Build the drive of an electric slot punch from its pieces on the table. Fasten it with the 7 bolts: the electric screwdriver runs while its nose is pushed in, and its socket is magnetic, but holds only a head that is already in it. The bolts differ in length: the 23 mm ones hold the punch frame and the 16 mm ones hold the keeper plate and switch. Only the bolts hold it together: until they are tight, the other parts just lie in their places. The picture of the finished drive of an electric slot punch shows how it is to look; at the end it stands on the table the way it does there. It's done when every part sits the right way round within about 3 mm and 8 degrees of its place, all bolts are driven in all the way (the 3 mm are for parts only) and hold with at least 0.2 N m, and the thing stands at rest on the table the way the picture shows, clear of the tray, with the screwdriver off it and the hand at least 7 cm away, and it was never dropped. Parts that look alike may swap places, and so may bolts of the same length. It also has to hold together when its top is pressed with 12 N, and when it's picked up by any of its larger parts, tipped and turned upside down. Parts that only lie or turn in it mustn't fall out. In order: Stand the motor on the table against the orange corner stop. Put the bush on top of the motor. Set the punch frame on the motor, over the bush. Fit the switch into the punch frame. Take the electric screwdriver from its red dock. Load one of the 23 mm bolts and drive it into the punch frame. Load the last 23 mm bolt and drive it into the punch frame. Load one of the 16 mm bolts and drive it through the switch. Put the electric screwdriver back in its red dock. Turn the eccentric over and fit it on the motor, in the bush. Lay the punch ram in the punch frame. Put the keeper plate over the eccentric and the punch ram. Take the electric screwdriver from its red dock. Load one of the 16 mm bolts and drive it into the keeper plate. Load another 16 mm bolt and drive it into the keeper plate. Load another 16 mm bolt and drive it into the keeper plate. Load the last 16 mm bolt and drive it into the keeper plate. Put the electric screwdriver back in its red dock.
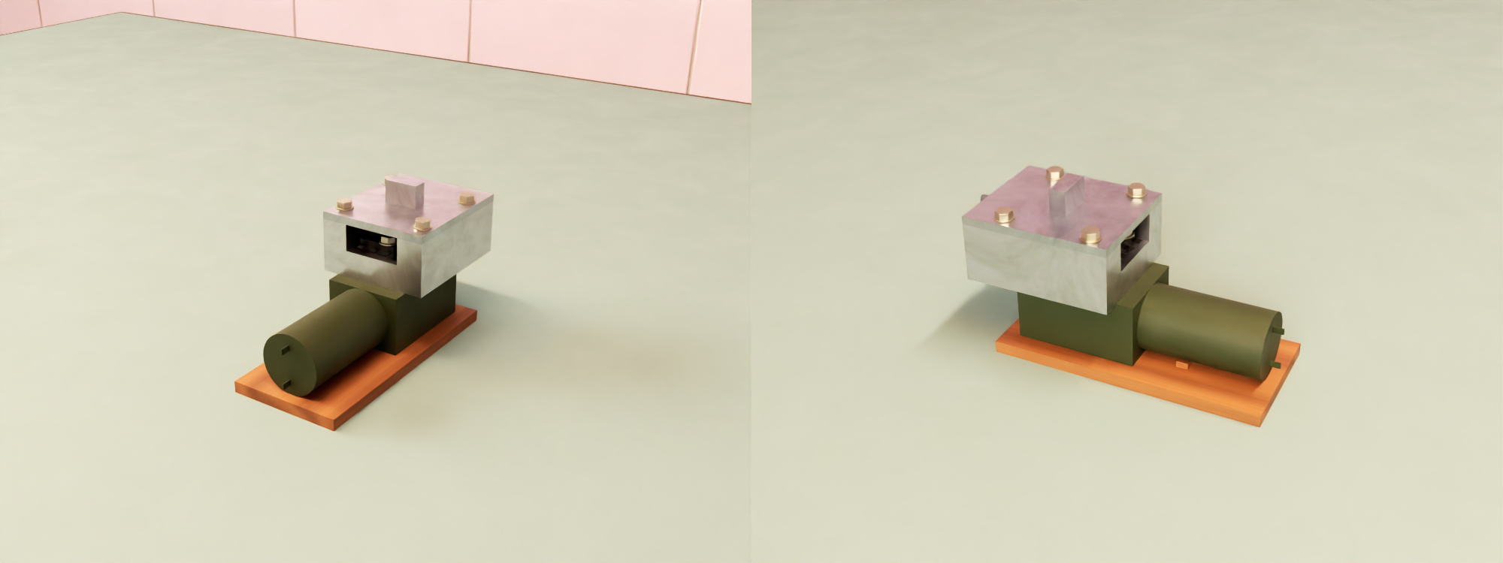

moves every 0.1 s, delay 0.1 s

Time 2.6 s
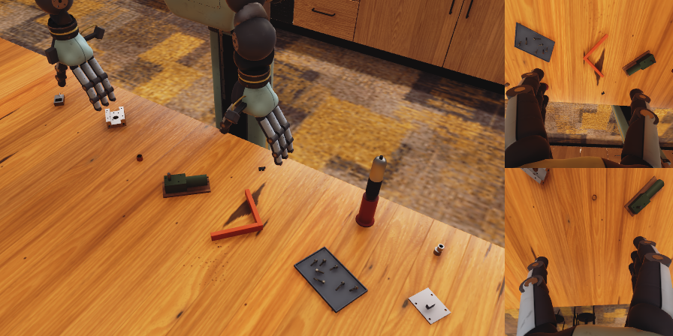C544 R400658484500600500584500446126t500425645i523574647m500574647r477574647e373579553 L503658438500600500416500554126t500576645i523426647m500426647r477426647e549561495

R500499502 L500499502
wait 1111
R499500502
Re499498497 Le498496495
hold
R500500501e499495496 L499500501e498493493
L500501502e498492492
Le498490492
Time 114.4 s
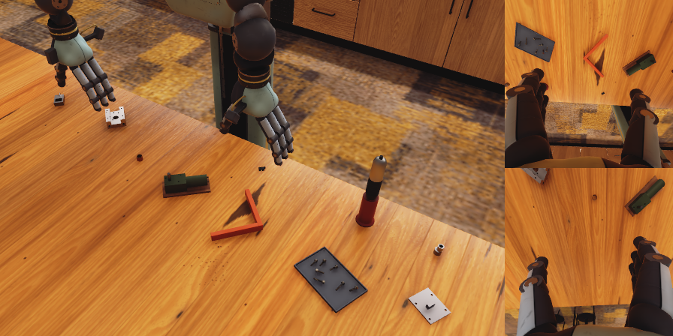C544 R399658484500600501584500446126t500425645i523574647m500574647r477574647e372576552 L502658438500600500416500554126t500576645i523426647m500426647r477426647e549557493

Le498492492
Re498493496 Le498491492
R500500502e498492496 Le497490491
Re498492496 Le497489491
Re499492496 Le496489491
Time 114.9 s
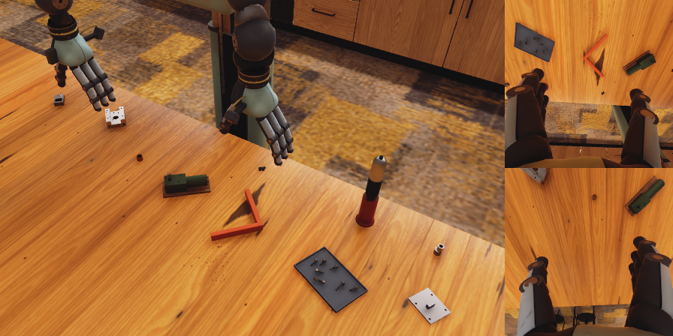C544 R399658485500600501584500446126t500425645i523574647m500574647r477574647e370571551 L503658438500600500416500554126t500576645i523426647m500426647r477426647e549552489

Re499492496 Le496489491
Re499492496 Le496489491
Re500491495 Le495489491
Le495489491
Le495490491
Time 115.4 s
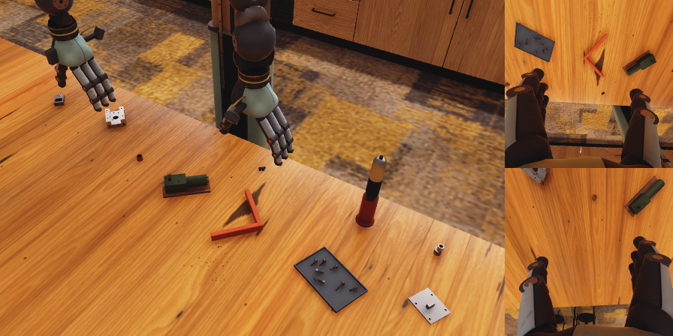C544 R399658485500600501584500446126t500425645i523574647m500574647r477574647e369566549 L502658438500600501416500554126t500576645i523426647m500426647r477426647e548545485

Le495490491
Le494491492
Le494492493
R500498502
Re501495497 Le495494494
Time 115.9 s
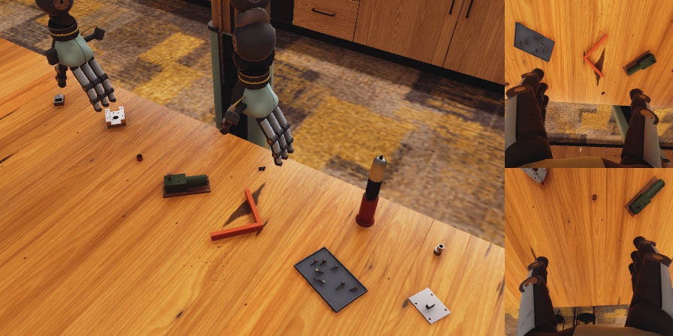C544 R400659485500600501584500446126t500425645i523574647m500574647r477574647e369562548 L503658438500600500416500554126t500576645i523426647m500426647r477426647e546540482

L500498502
L499497501e495494494
hold
R499498501
hold
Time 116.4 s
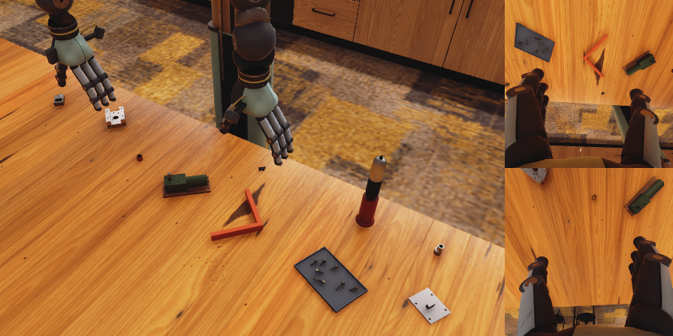C544 R400658484500600500584500446126t500425645i523574647m500574647r477574647e369560547 L502658438500600500416500554126t500576645i523426647m500426647r477426647e545538480

L500497502
hold
hold
hold
hold
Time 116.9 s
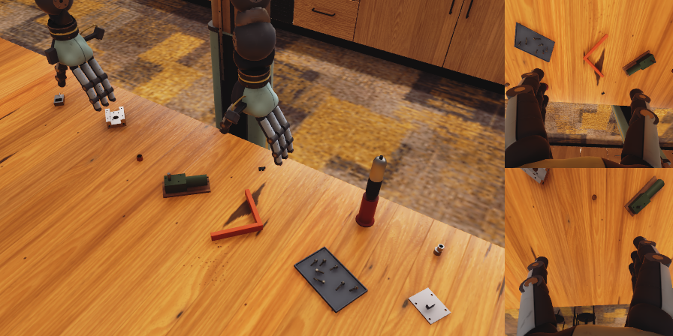C544 R399658484500600500584500446126t500425645i523574647m500574647r477574647e369560547 L503658438500600500416500554126t500576645i523426647m500426647r477426647e545538480

hold
hold
hold
hold
hold
R500499502
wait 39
L501498501499499500500
L505497500499497500500
L509497499499495500500
L513496497499493500500
L517495496499490500500e508499504
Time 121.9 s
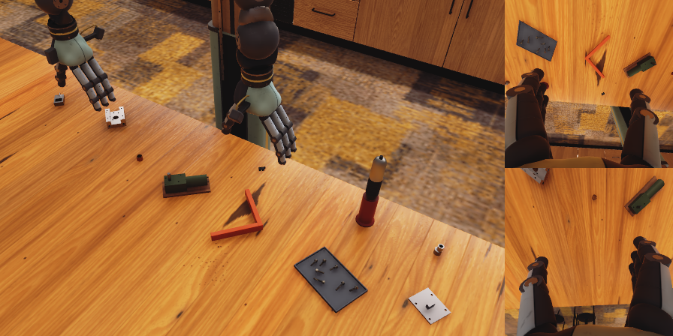C544 R399658484500600500584500446126t500425645i523574647m500574647r477574647e369560547 L505657437500600499413500549126t500576645i523426647m500426647r477426647e548538482

L520495496498488501500
L523495496497486501500e515500507
L526495497498484501500
L528496498498482501500e518503509
L529498499498481502500
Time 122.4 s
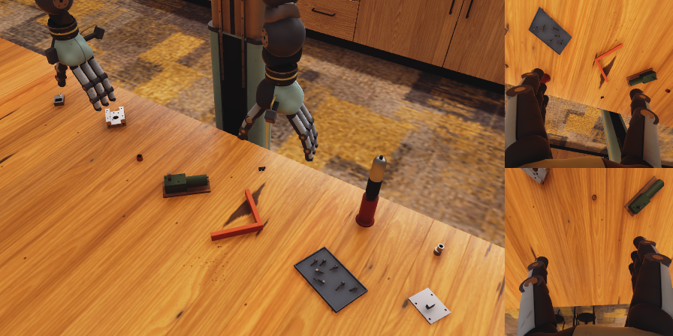C544 R400658484500600500584500446126t500425645i523574647m500574647r477574647e369560547 L518655434498600495403500525126t500576645i523426647m500426647r477426647e559538487

L529500502499479503500e521506511
L530503504499477503500
L529506506500476503500
L526510510501476504500e523515512
L522513512501475505500
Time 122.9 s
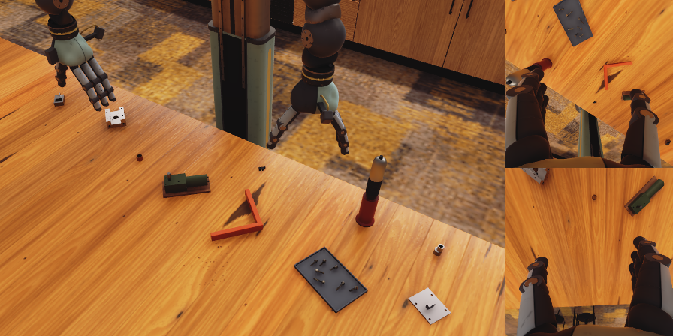C544 R400658484500600500584500446126t500425645i523574647m500574647r477574647e369560547 L534657435495600493402494483126t500576645i523426647m500426647r477426647e573545495

L517517515502475506500
L511522518504475506500
L504524519505476506500e517530509
L496526520506476507500e516535508
L487529522507477507500e512538506
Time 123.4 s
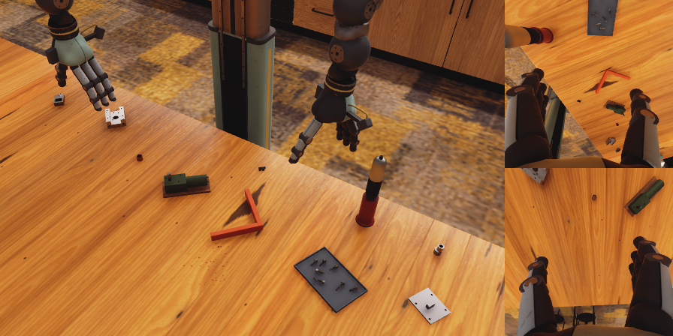C544 R400658484500600500584500446126t500425645i523574647m500574647r477574647e369560547 L540669443486599495422486439126t500576645i523426647m500426647r477426647e584559501

L479531524508478507500e509542504
L471531525509480507500
L462527523509481507500
L455527524510483507500e494545495
L450523522510485506500
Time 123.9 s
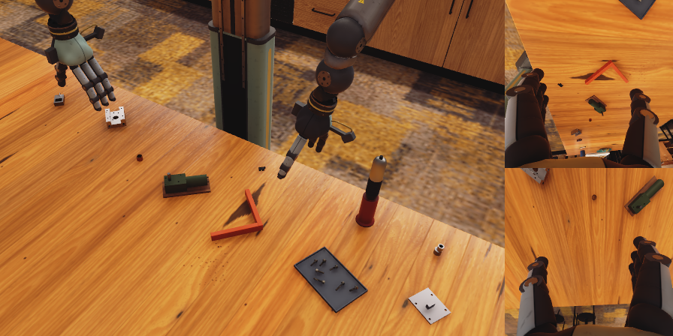C544 R399658484500600500584500446126t500425645i523574647m500574647r477574647e369560547 L524686455473596504454490412126t500576645i523426647m500426647r477426647e585580502

L441520522511486506500e482541486
L441517525511489504500e477535483
L442509521509491502500e474528482
L442507522509491501500e469526480
L446503521509492499500e467521479
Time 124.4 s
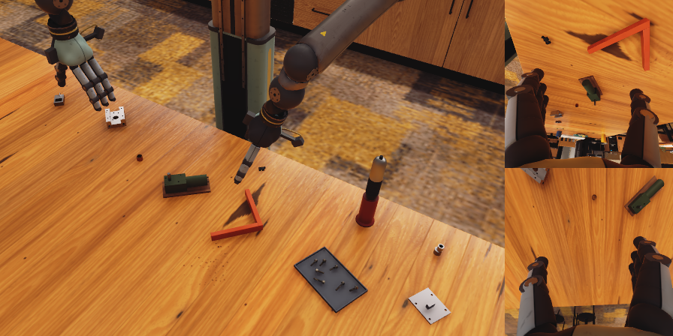C544 R399658484500600500584500446126t500425645i523574647m500574647r477574647e369560547 L493695467464592515475506403126t500576645i523426647m500426647r477426647e573597493

L449500521508494497500e464516478
L453498519507494496500e463510478
L459496516505494495500e463505479
L464494515504495493500e462501479
L469493513503495492500e462497479
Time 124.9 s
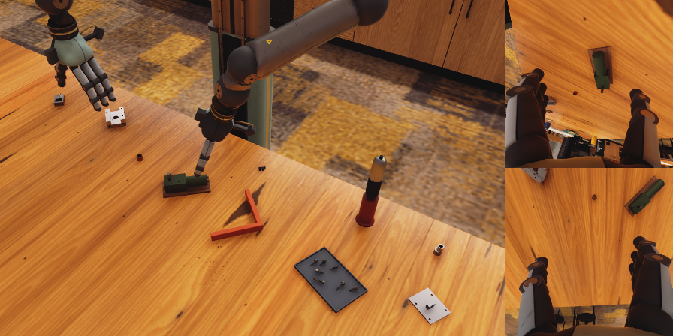C544 R399658484500600500584500446126t500425645i523574647m500574647r477574647e369560547 L467695477468592523488520403126t500576645i523426647m500426647r477426647e554602481

L474493509501495492500e463493481
L479492506499495491500e464490484
L482491503498495491500e465487485
L486491501497496491500e467486487
L489491498495496492500e469485489
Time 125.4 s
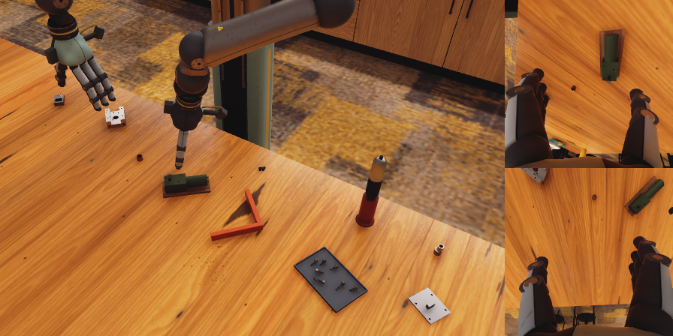C544 R399658484500600500584500446126t500425645i523574647m500574647r477574647e369560547 L455691480481596520501521402126t500576645i523426647m500426647r477426647e536596473

L491490496495495492500e472483490
L493491495495495493500e473484492
L495491494494496494500e476484494
L496491494494496494500
L497491494494497495500e480487497
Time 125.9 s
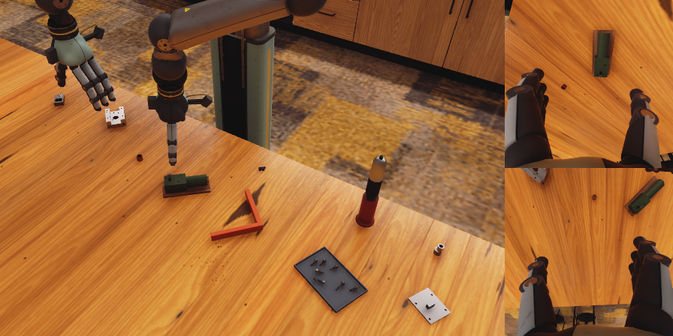C544 R399658484500600500584500446126t500425645i523574647m500574647r477574647e369560547 L451687476493599509512510401126t500576645i523426647m500426647r477426647e523587469

L498492493495497496500
L498493494496497497500e485488498
L500495496496498497500
L499495497497499498500
L500497499498499499500
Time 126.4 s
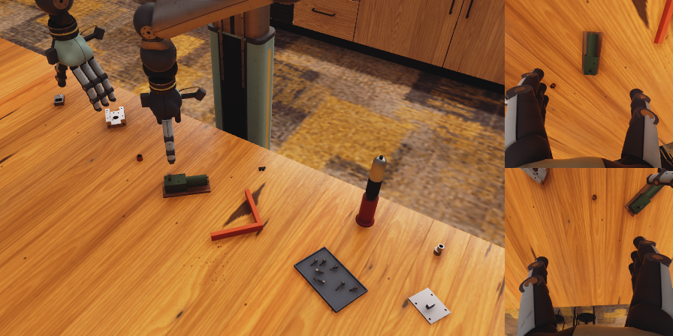C544 R399658484500600500584500446126t500425645i523574647m500574647r477574647e369560547 L451684472499600501517501401126t500576645i523426647m500426647r477426647e518582468

hold
hold
hold
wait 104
L500502501t500496500i500504500m500504500r500504500
L500507502t500495500i500506500m500506500r500506500
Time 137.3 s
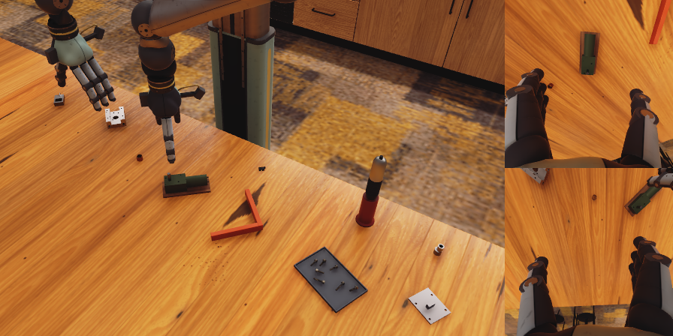C544 R399658484500600500584500446126t500425645i523574647m500574647r477574647e369560547 L451684471500600500518500402126t500575645i523427647m500427647r477427647e518582468

L500515502t500492500i500508500m500508500r500508500e493505500
L500523501t500491500i500509500m500509500r500509500
L500530501t500490500i500510500m500510500r500510500
L500535502500500500500t500491500i500511500m500511500r500511500
L501535502t500493500i500511500m500511500r500511500
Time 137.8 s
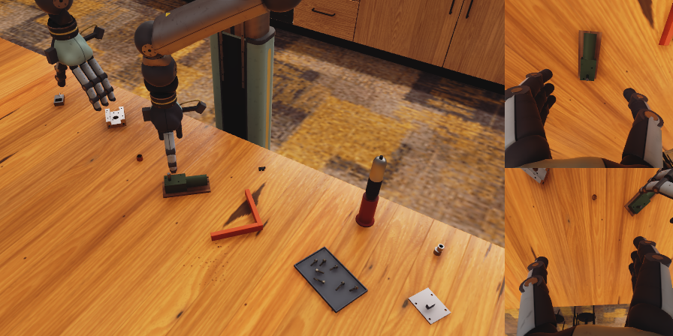C544 R399658484500600500584500446126t500425645i523574647m500574647r477574647e369560547 L451698472500600500517500402104t500562645i523441647m500441647r477441647e514589469

L500529502500500500500t500494500i500511500m500511500r500511500
L500519502t500494500i500511500m500511500r500511500
L500510502t500493500i500511500m500511500r500511500
L500504501t500492499i500511500m500511500r500511500
Lt500491499i500511500m500511500r500511500
